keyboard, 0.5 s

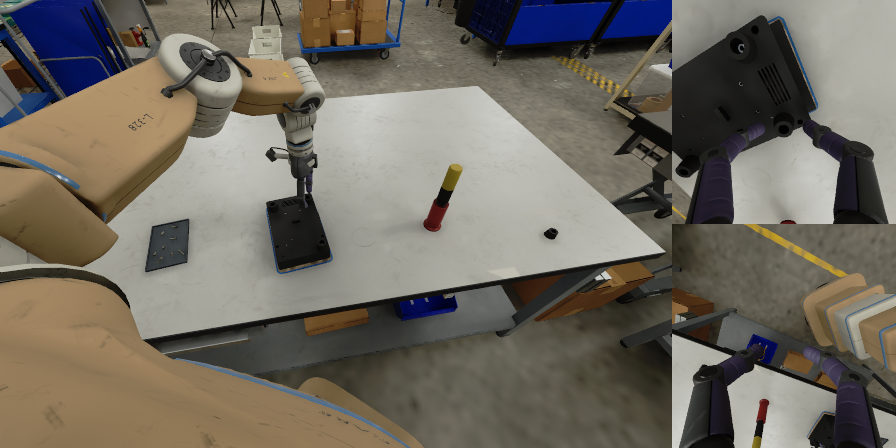R 427 311 77, 0 100 0, -85 0 -53, 46, tips 0 -32 146, 0 31 147. L -81 521 533, 1 100 -1, 13 1 99, 44, tips 0 30 146, 0 -30 146. Base. Head 30 50. Camera 589, 0 77 64, 100 0 0

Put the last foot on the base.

L> d1 r59 s18 j1
